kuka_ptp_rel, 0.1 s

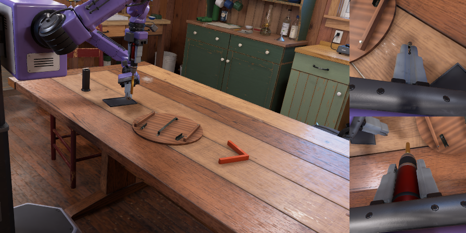R joints 130 20 53 100 -30 -81 -105, 475 -64 268, 0 -1 -100, 14 -99 1, 31. L joints 79 19 66 58 -5 -78 66, 508 8 66, -40 -67 -63, -61 70 -36, 2. Torso joints 762. Base. Camera -372 -1288 639, 62 68 -38, 76 -63 12

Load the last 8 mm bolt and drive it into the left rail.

R: PTP_REL {A1 -0.16, A2 0.03, A3 0.23, A4 -0.01, A5 -0.11, A6 -0.17, A7 0.23}
R: GRIP(0.0)
L: PTP_REL {A1 -1.34, A2 -1.25, A3 0.42, A4 -2.83, A5 3.77, A6 -2.98, A7 4.28}
L: GRIP(3.7)
